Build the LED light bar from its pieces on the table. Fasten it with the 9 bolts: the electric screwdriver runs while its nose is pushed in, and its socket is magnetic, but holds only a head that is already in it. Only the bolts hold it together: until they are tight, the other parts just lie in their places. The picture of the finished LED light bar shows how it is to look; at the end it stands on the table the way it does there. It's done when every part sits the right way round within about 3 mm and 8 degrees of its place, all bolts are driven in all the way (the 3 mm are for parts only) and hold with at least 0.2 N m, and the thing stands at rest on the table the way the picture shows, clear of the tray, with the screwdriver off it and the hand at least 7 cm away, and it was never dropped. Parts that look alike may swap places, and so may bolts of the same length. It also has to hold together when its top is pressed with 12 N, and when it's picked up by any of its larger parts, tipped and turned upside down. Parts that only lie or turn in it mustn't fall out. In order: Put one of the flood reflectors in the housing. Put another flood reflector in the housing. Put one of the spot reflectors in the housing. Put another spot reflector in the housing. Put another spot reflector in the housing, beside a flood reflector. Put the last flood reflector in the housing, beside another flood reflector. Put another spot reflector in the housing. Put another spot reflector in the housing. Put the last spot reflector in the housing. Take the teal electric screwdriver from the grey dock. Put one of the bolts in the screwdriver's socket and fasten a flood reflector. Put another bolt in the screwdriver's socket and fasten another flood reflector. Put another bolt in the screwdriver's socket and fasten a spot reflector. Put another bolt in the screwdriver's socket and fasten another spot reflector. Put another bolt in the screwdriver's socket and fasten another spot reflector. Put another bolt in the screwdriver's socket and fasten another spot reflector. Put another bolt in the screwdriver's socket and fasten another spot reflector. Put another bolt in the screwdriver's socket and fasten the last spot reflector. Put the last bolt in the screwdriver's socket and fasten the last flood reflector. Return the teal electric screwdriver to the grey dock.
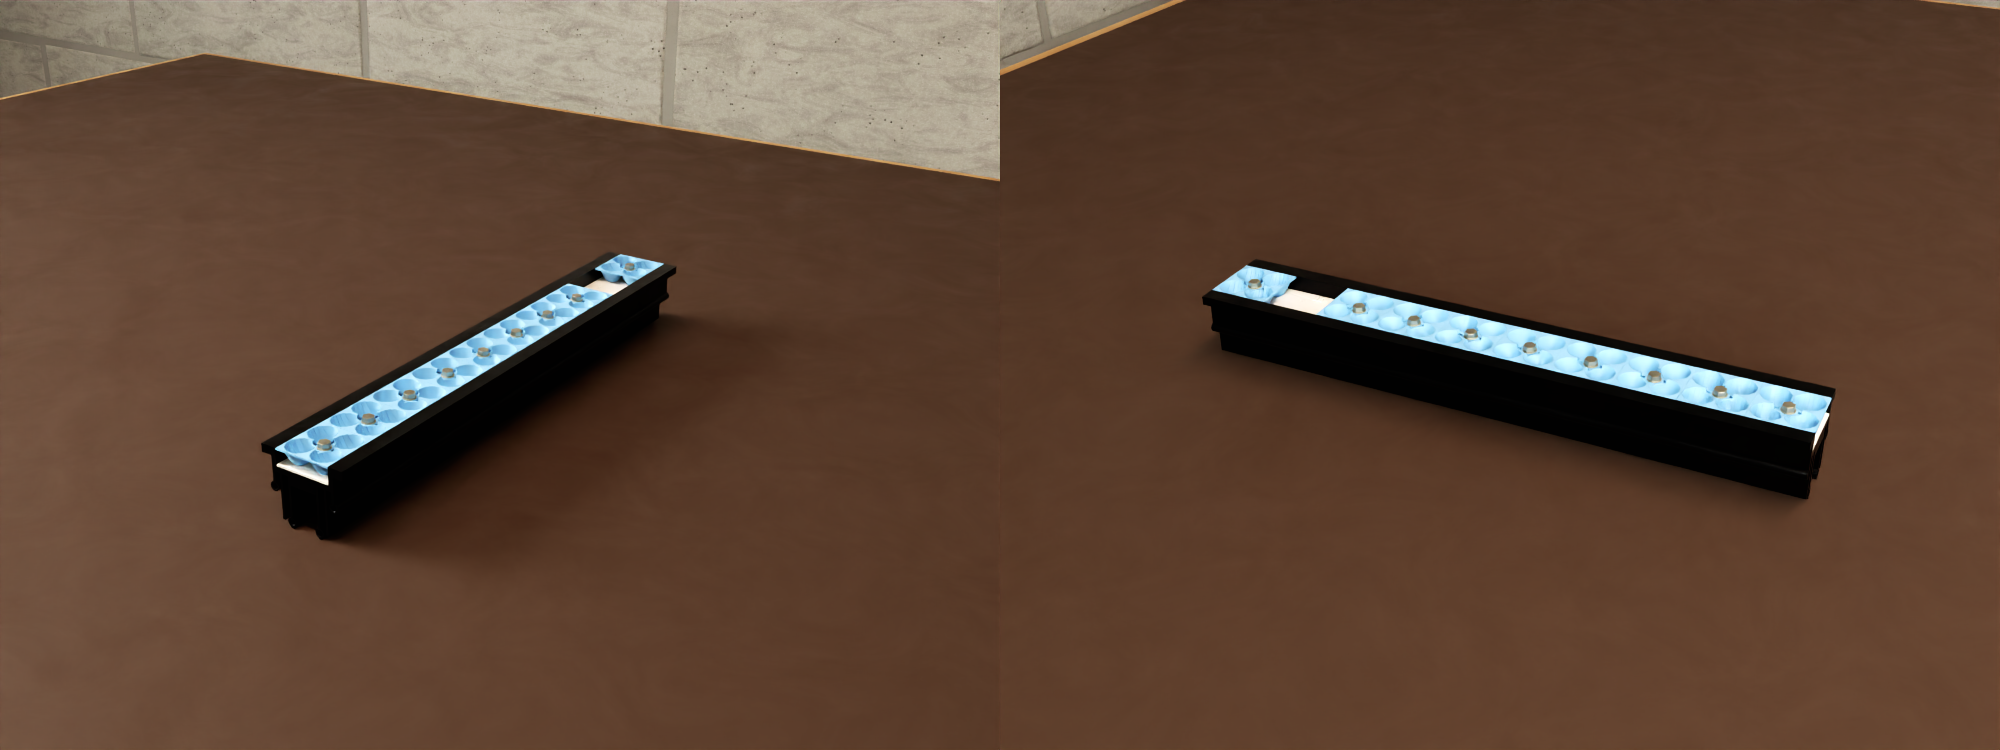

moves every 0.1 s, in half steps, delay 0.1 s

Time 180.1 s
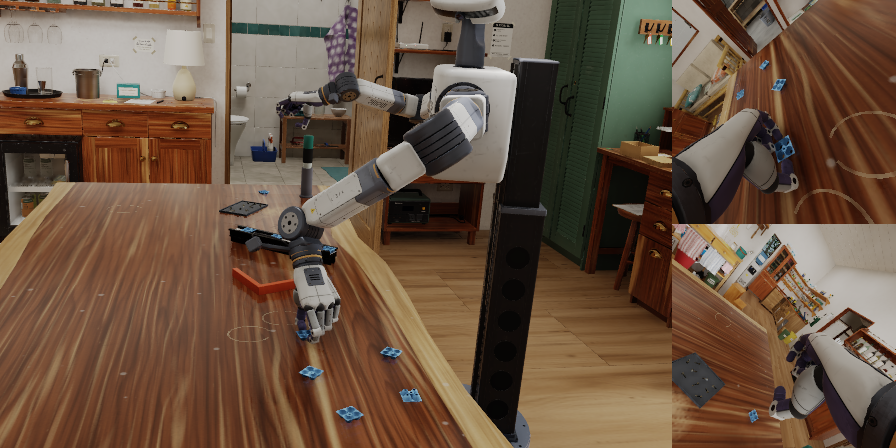C516 R467576798456588518411454505026t516519606i517576607m506544574r490540566l479539560e580564830 L494644552500600500464500593018t517477606i517430607m506456571r490460563l479461557e548547555

Lt501495499i501504499m500500497r500500497l501500497
Lm500500497r500500497l500500498
Lt500498500i500502500m500500497r500500497l500500498
Lt500498500m500500497r500499498l500499499
Li500503500
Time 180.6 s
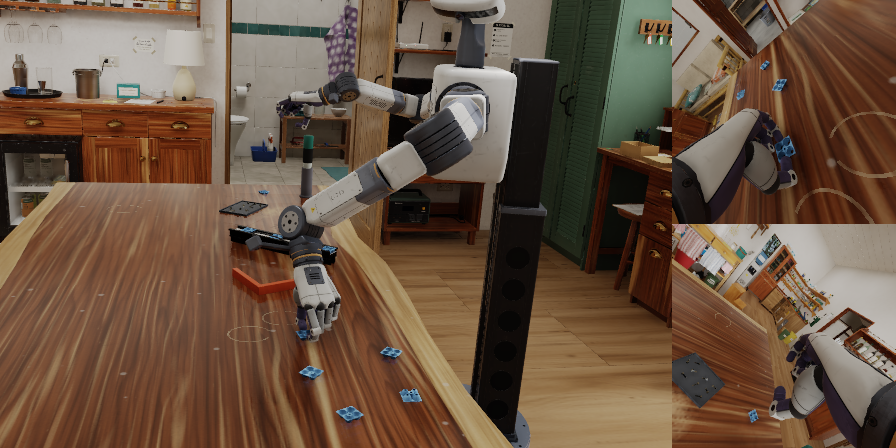C516 R467576798456588518411454505026t516519606i517576607m506544574r490540566l479539560e580564830 L494643552500600500464500593014t517473605i518432606m506456567r490460559l479461554e549547555

Lt500497500m500499500r500498500l500499500
Lm500500501
hold
hold
hold
hold
hold
hold
Ll500500501
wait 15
L499498498l500500499
L500490503
L500474510500502500500t501497499i501504499m500500499r500500499
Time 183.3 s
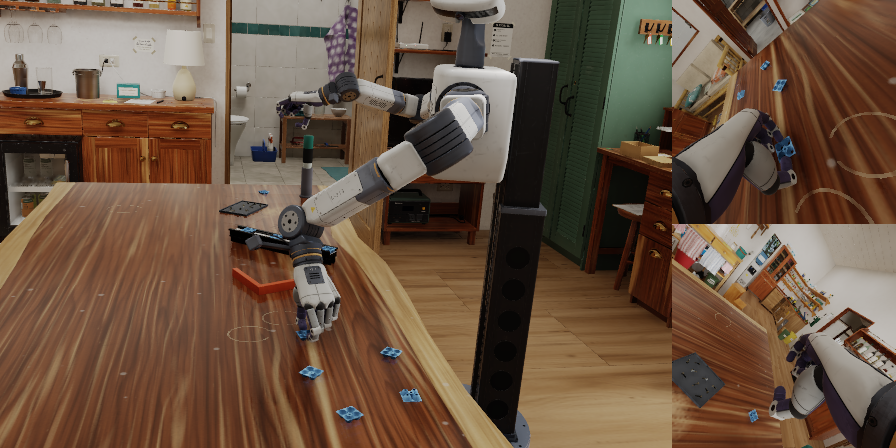C516 R467576798456588518411454505026t516519606i517576607m506544574r490540566l479539560e580564830 L494643552500600500464500593013t517473606i517433607m506456566r490458559l478459554e549547555

L497454524500506500500t501496499l501500499
L491432543500508500500t500496499m500499498r500500498
L486426559500512500500
L483436566500514500500l500499499
L480452576502516499500
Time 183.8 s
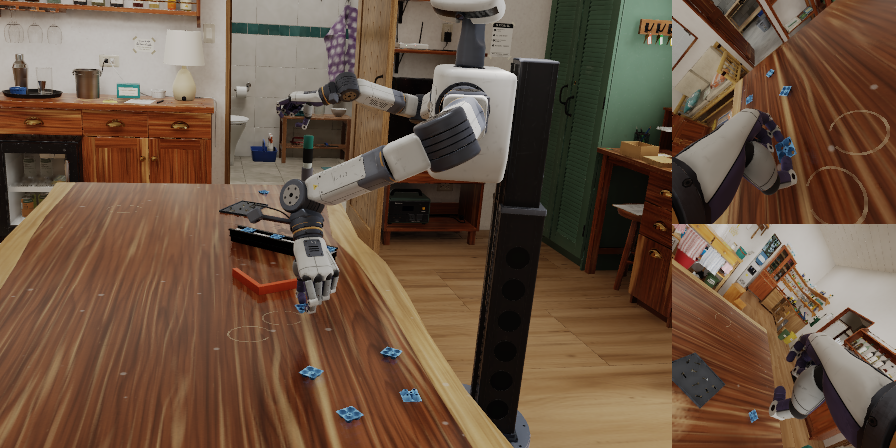C516 R467575798456588518411454505026t516519606i517576607m506544574r490540566l479539560e580564830 L493630560500600500469500595014t517473606i518433607m506455565r490458558l479459553e552545554

L475470589502516499500
L473486600500518500500i500503499e436492524
L475496606499520498500r499500501
L478502607499522498500
L476504608502522499500l500500501e423502543
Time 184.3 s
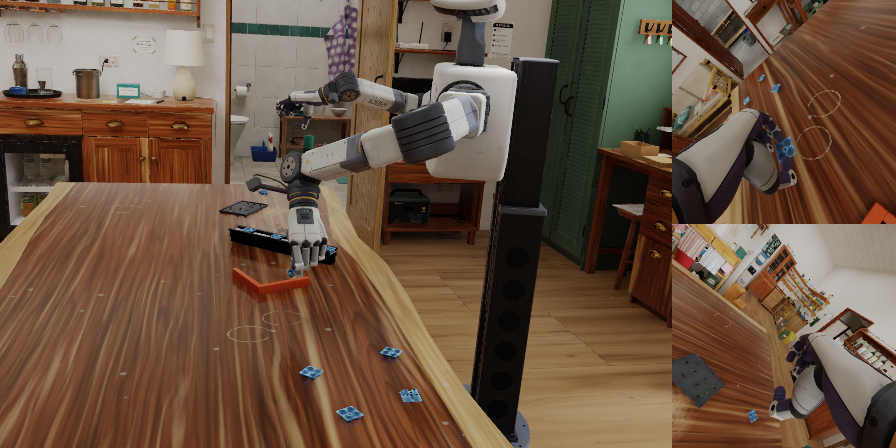C516 R467575798456588519411454505026t516519606i517576607m506544574r490540566l479539560e580563830 L486623586500600499486501599014t517473606i517433607m506455564r490458558l478459552e536544561

Re498508501 L475504609503520500500m500501501
L475502609501520502500e419500555
L478500607500520500500
L475492606500522500500
L477498605502520499500
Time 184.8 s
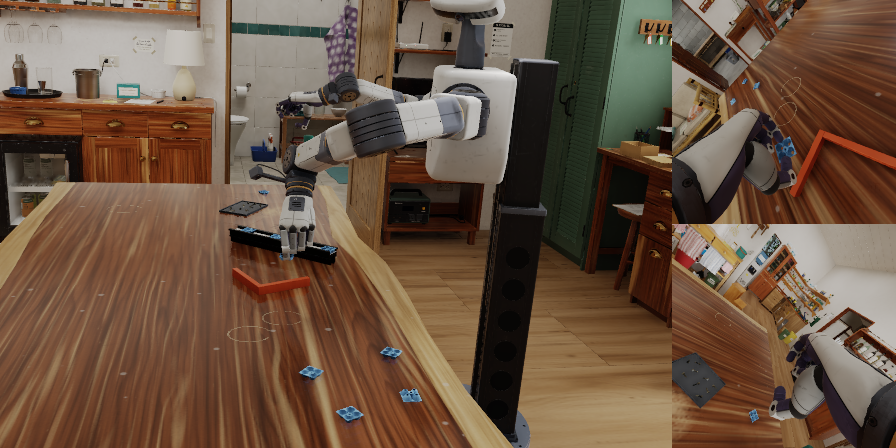C516 R467576798456588518411454505026t516519606i517576607m506544574r490540566l479539560e579564830 L480623612499600500503500600013t516473606i517433607m506456565r489458558l478459553e519544572

L473498603502520499500e435502574
Re502498499 L469498601500520500500
L469500601500522500500
L473500603500522500500
L477502605500522500500
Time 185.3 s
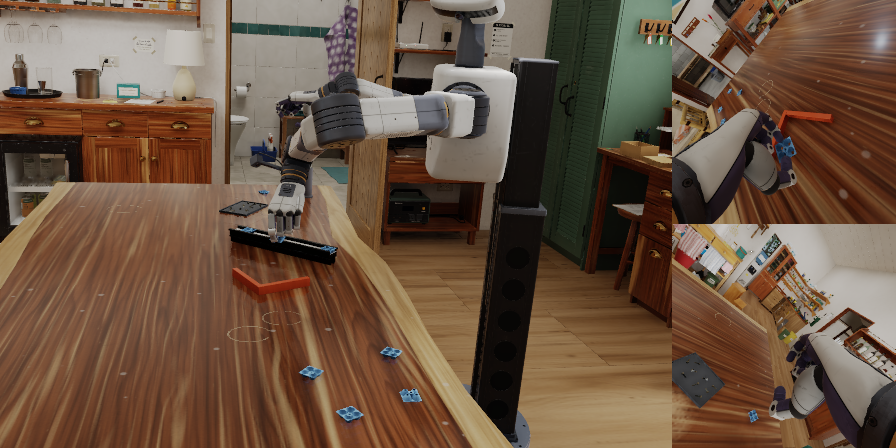C516 R467575798456588519411454505026t516519606i517576607m506544574r490540566l479539560e580564830 L473622638500600499522500598013t516473606i517433607m506456565r489458558l478459553e503544591

L477500605501520502500
L478500604503520500500
L480502600501520502500e473504583
L482510592500518500500
L485524579500516500500
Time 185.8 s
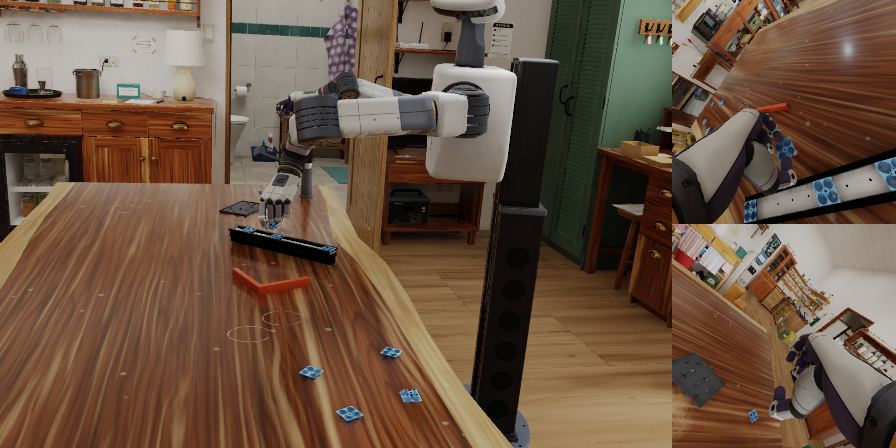C516 R467576798456588518411454505026t516519606i517576607m506544574r490540566l479539560e580564830 L467623665500600500539500592013t516473606i517433607m506456565r489458558l478459553e493547613

L487536568501514502500
L489540554501512502500
L492530537
L495518521500504500500
L499506508
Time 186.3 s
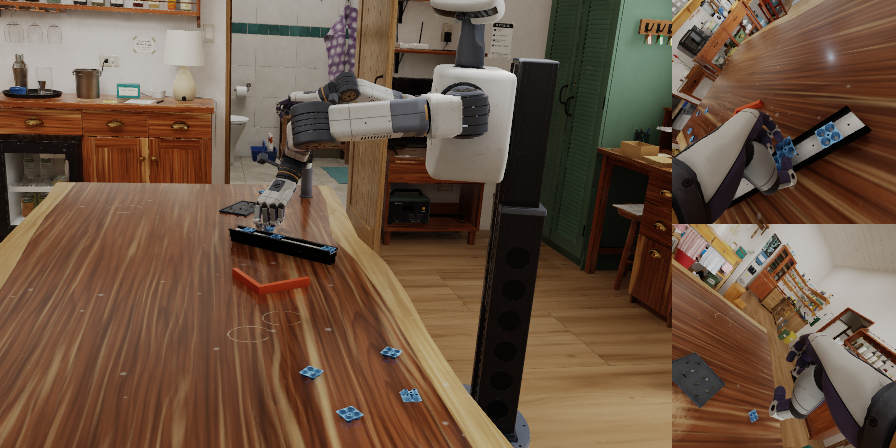C516 R467576798456588518411454505026t516519606i517576607m506544574r490540566l479539560e580564830 L464630682500600499549501587013t516473606i517433607m506456565r489458558l478459553e491553629

hold
hold
hold
hold
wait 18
L498504501501500502500
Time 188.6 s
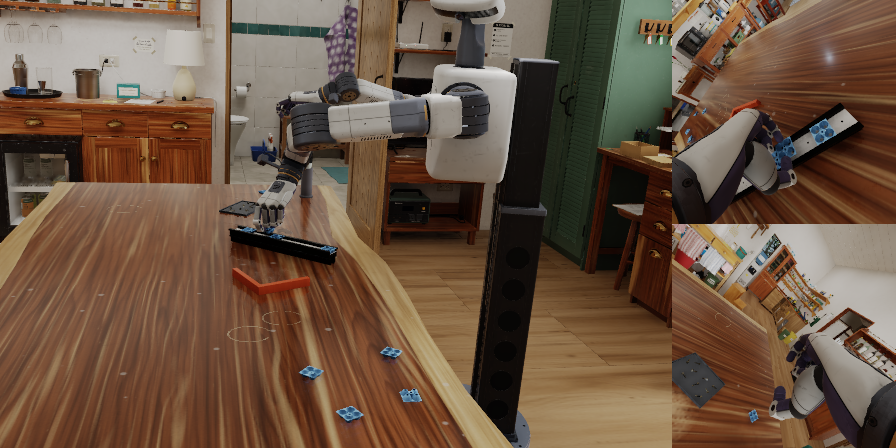C516 R467576798456588518411454505026t516519606i517576607m506544574r490540566l479539560e580564830 L464631683500600499550501587013t516473606i517433607m506456565r489458558l478459553e491554630

L497506500502500503500e500498500
L498508501503498505500
L500506503503498505500
L501508502
L500506500
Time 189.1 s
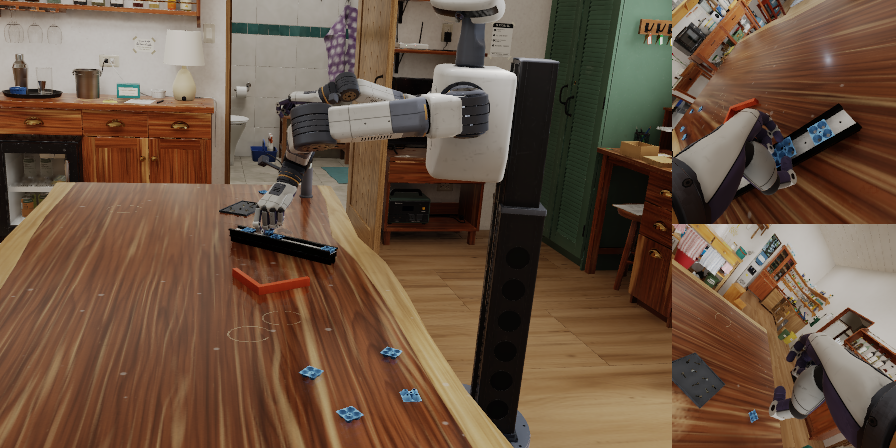C516 R467576798456588518411454505026t516519606i517576607m506544574r490540566l479539560e580564830 L463633683497600502549500587013t516473606i517433607m506456565r489458558l478459553e491554630

L500506500
L501506502
L501506502
L500506500
L500506500
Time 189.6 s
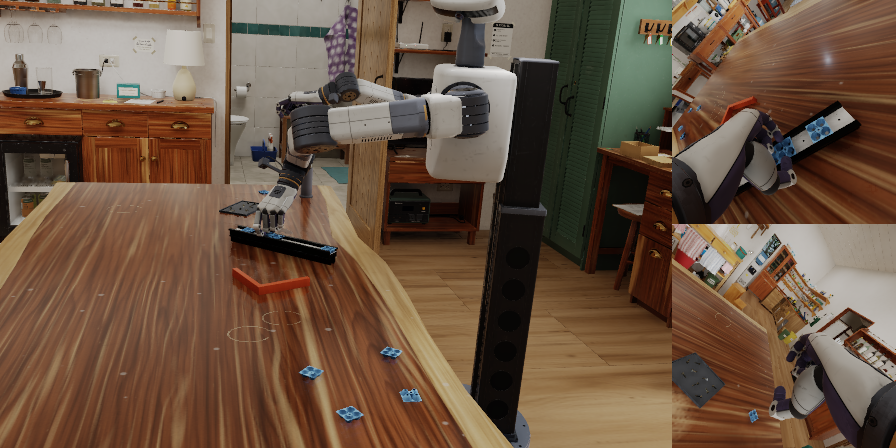C516 R467576798456588518411454505026t516519606i517576607m506544574r490540566l479539560e580564830 L463634683497600502549500587013t516473606i517433607m506456565r489458558l478459553e491555630

L500500500
hold
hold
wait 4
Lt501497499
Lt500499500i500501500
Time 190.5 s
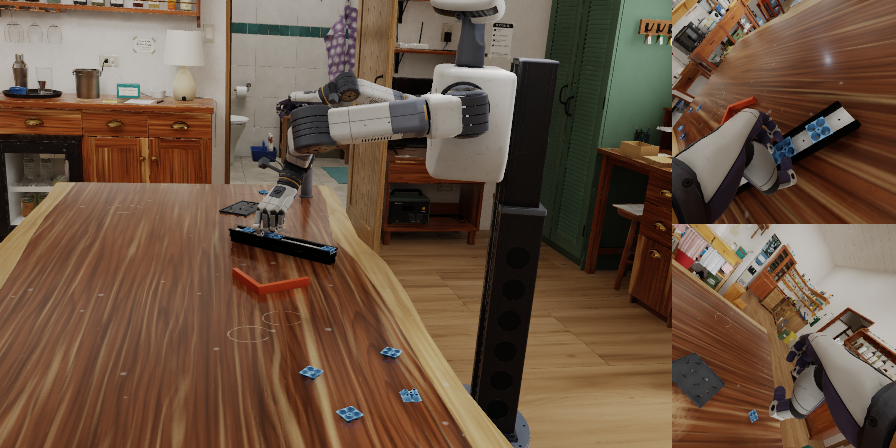C516 R467576798456588518411454505026t516519606i517576607m506544574r490540566l479539560e580564830 L463634683497600502549500587013t516473606i517433607m506456565r489458558l478459553e491555630

Lt500501500i500499500
Lt500503500i500497500
Lt499504500i499496500
Lt499504500
hold
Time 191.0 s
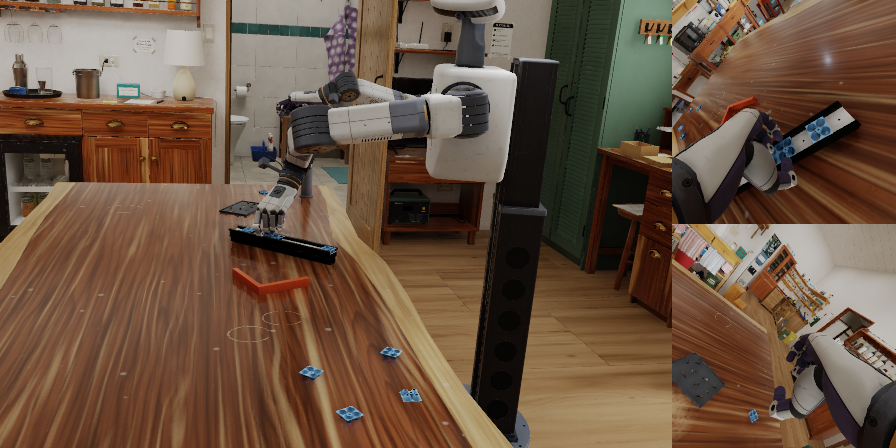C516 R467576798456588518411454505026t516519606i517576607m506544574r490540566l479539560e580564830 L463634683497600502549500587016t516475606i517431607m506456565r489458558l478459553e491555630

Li500499500
Lt500502500i500497500m500500501r500500501l500500501
Lt500503500i499495500m500500505r500501504l500501503
Li499495500m500500506r500501505l500501504
Li499496501m500500506r501501505l500501504
Lt500502500i499496501m500500504r501501504l501501503
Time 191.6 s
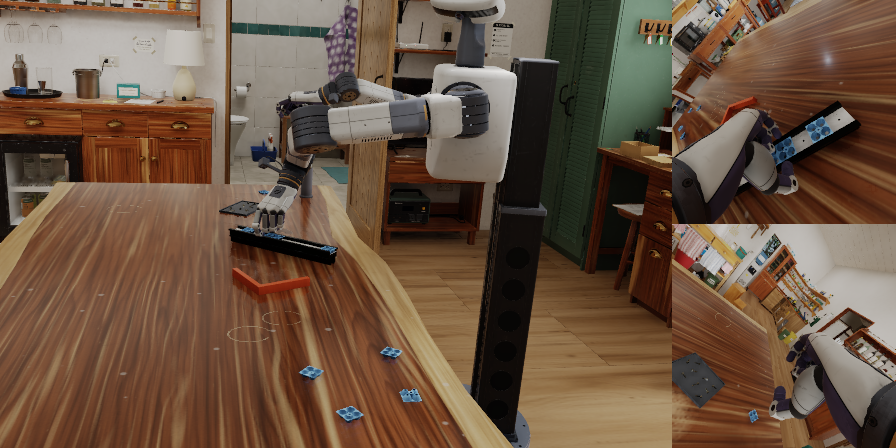C516 R467576798456588518411454505026t516519606i517576607m506544574r490540566l479539560e580564830 L463634683497600502549500587024t516480606i516425607m506456570r489459562l478460556e491555630

Lm500500503l501501503
hold
Li500501500
Li500503500r500500501
L500496500
L500492497
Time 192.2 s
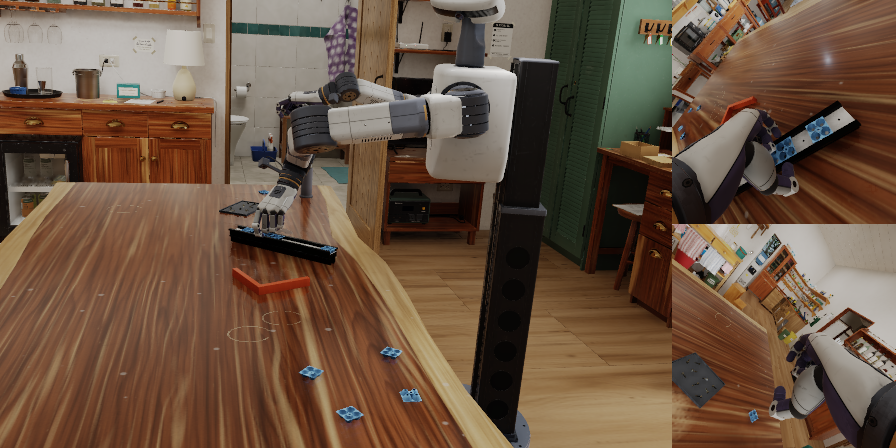C516 R467576798456588518411454505026t516519606i517576607m506544574r490540566l479539560e580564830 L463634683497600502549500587026t516482606i516424608m506456574r490460566l479461560e491555630

L499486498
L500482500
L498474501
L498472501
L497478500
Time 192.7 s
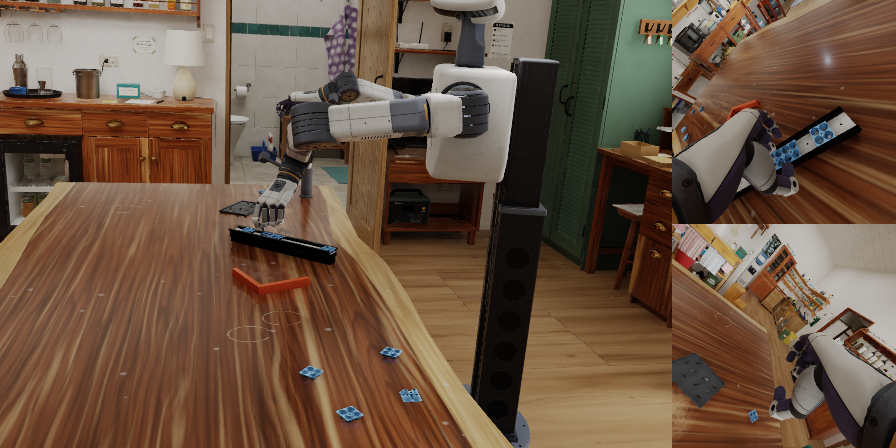C516 R467576798456588518411454505026t516519606i517576607m506544574r490540566l479539560e580564830 L463629683497600502549500587026t516482606i516425608m506456574r490460566l479461560e491553629

L499490498
hold
L500500500
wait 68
L503496490
L511492477
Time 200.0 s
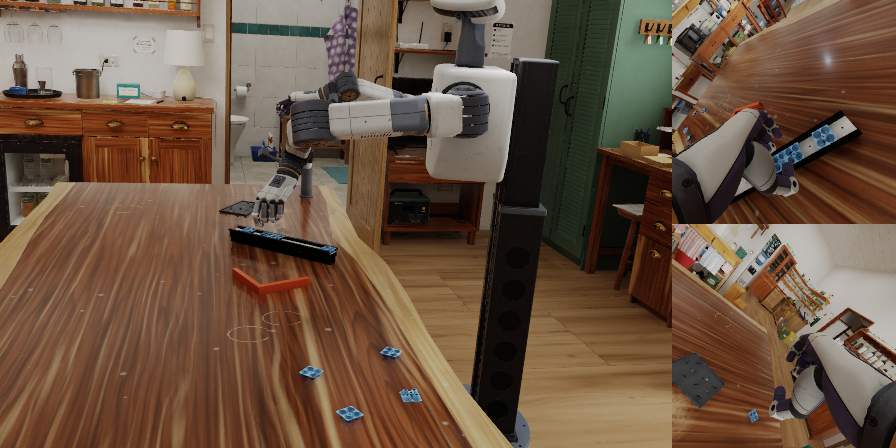C516 R467576798456588518411454505026t516519606i517576607m506544574r490540566l479539560e580564830 L463627683497600502549500587026t516482606i516425608m506456574r490460566l479461560e491552628

L522484455
L536480433500502500500e510476431
Re500500500 L539484413
L540492405
L544498403e530488408
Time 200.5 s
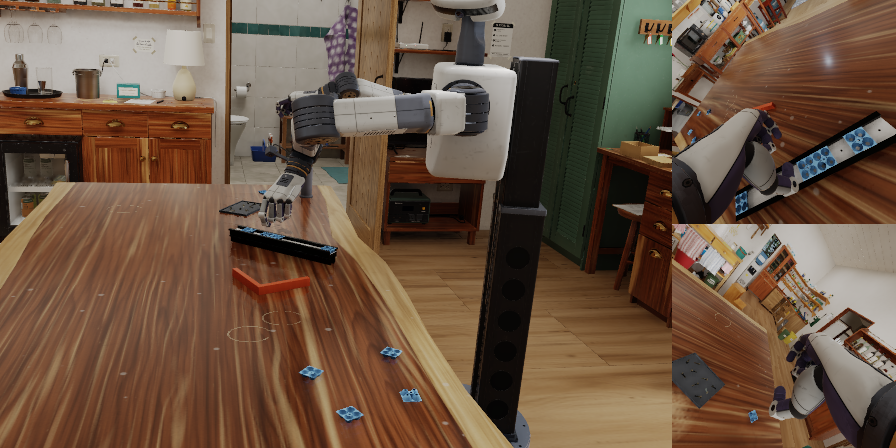C516 R467575798456588518411454505026t516519606i517576607m506544574r490540566l479539560e580563830 L469624670496600502550500587026t516482606i516425608m506456574r490460566l479461560e493548614

L544496407499502498500
L546500406
L546502406499502498500
L547500400e560486408
L546496399499502498500
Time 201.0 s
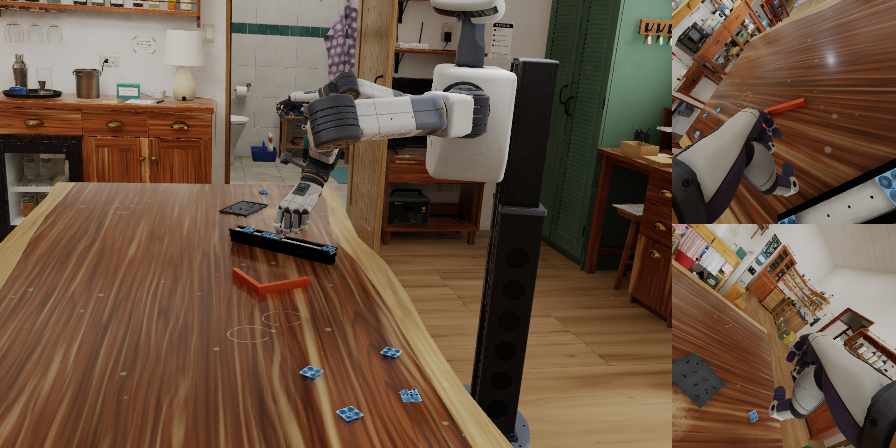C516 R467576798456588518411454505026t516519606i517576607m506544574r490540566l479539560e580564830 L481623645497600502551500586026t516482606i516425608m506456574r490460566l479461560e503545590

L544496400
L540500405
L540502405
L542502404499502498500
L545500404
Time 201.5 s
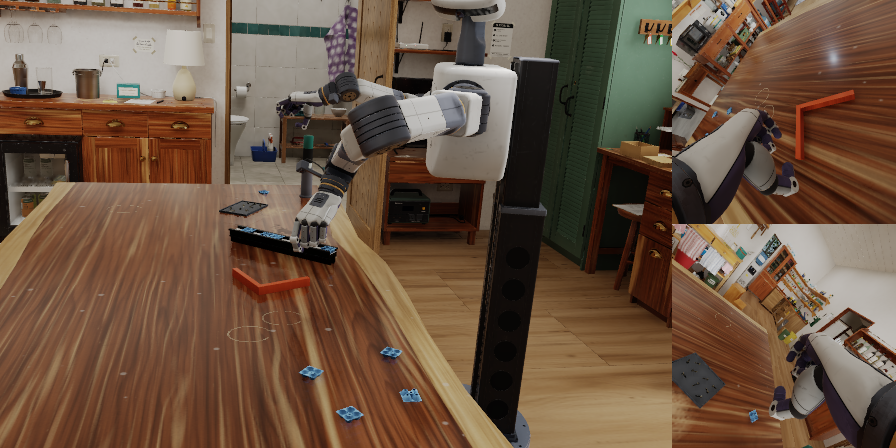C516 R467576798456588518411454505026t516519606i517576607m506544574r490540566l479539560e580563830 L492623619498600501552500585026t516482606i516425608m506456574r490460566l479461560e526543567

L544496407500502500500e641510436
L544496407
L543498405
L540500405497502500500e650498479
L541502402
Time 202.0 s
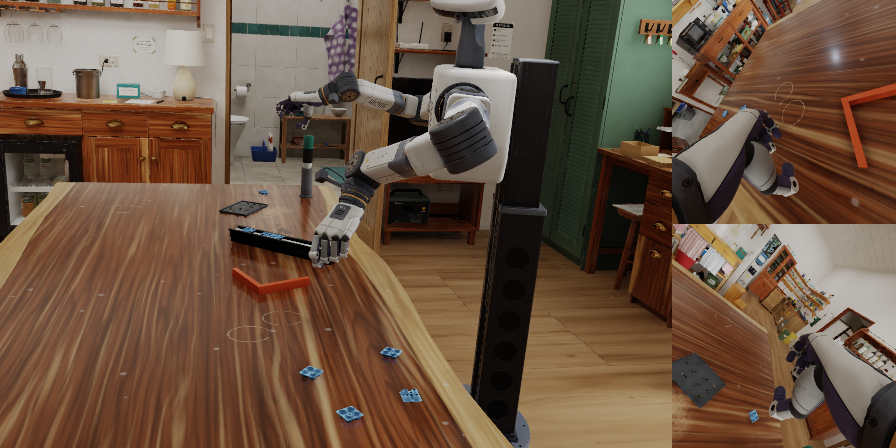C516 R467576798456588518411454505026t516519606i517576607m506544574r490540566l479539560e580564830 L504623595498600502553500585026t516482606i516425608m506456574r490460566l479461560e563545552

L540500405e637490506
Re497510500 L543500405500502500500
L540498405e611482522
L544500403
L540498401
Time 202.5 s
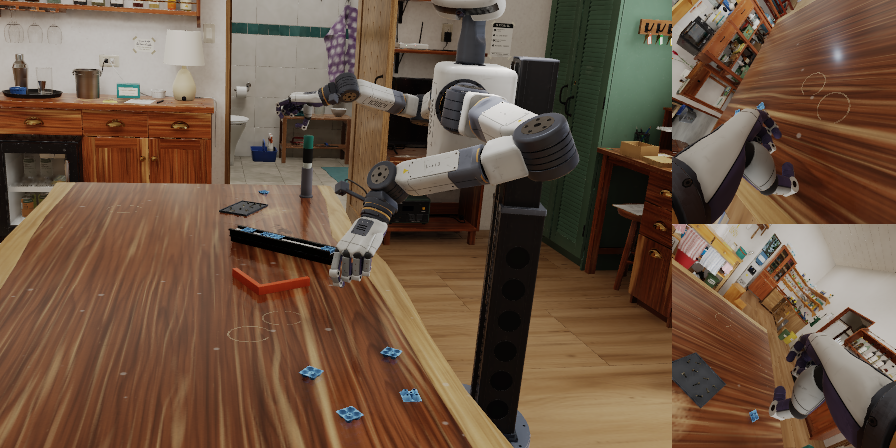C516 R467576798456588518411454505026t516519606i517576607m506544574r490540566l479539560e580563830 L516623567499600501555500583026t516482606i516425608m506456574r490460566l479461560e602542555

L541502399500502500500
L544502403e559482527
L546502406497502500500
L544504407
L541504407
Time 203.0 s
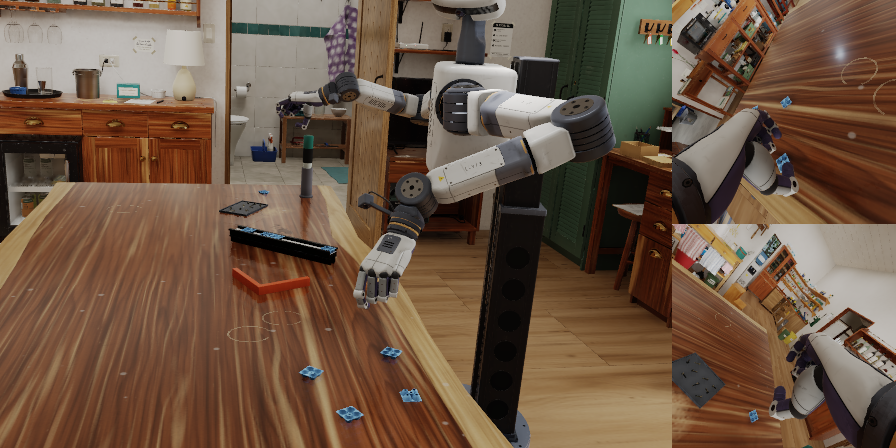C516 R467576798456588518411454505026t516519606i517576607m506544574r490540566l479539560e580563830 L527623542500600500557500582026t516482606i516425608m506456574r490460566l479461560e616536562

L538512409500500500500e511486509
Re497504502 L534522420
L529530430500502500500
L524536441
L519534457
